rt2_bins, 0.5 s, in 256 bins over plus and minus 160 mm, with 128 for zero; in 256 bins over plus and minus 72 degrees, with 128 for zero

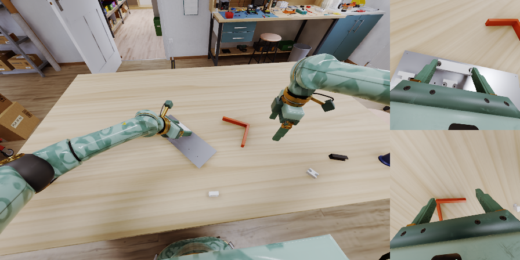R 473 -340 131, 0 0 -100, -94 34 0, 95. L 594 -1 27, 44 -56 -71, -78 -62 0, 81. Base. Camera 179 -9 520, 62 -8 -78, -12 -99 0

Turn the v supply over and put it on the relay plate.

0 128 128 128 128 128 128 36 128 129 125 128 128 128 92 128 128 128
